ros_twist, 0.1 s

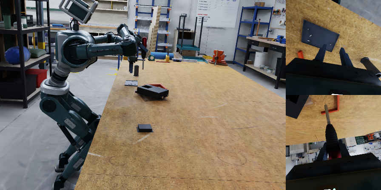R 486 -24 284, 78 13 -62, -17 99 0, 33. L 426 198 87, 0 0 -100, 0 100 0, 43. Base. Camera 161 -1758 511, 18 94 -30, 98 -17 6

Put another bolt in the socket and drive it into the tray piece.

right_twist: {linear: {x: 0.000, y: 0.000, z: 0.000}, angular: {x: 0.00, y: 0.00, z: 0.00}}
right_gripper: {position: 0.000}
left_twist: {linear: {x: 0.000, y: 0.000, z: 0.000}, angular: {x: 0.00, y: 0.00, z: 0.00}}
left_gripper: {position: 0.043}
cmd_vel: {linear: {x: 0.000, y: -0.002}, angular: {z: -0.17}}
